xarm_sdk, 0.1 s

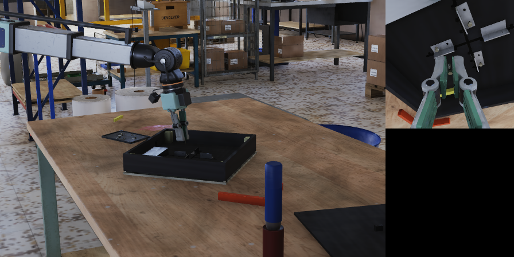R 685 -551 93, 11 -14 -98, 88 47 3, 6. Base. Camera 25 -2271 583, 36 90 -25, 92 -38 -2
arm.set_servo_cartesian([685.4, -551.2, 92.8, 178.3, 10.0, 117.5])
arm.set_gripper_position(54)
base.move(0.0, 0.0, 0.0)

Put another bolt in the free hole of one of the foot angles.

arm.set_servo_cartesian([685.4, -552.5, 78.0, 178.2, 10.4, 117.0])
arm.set_gripper_position(0)
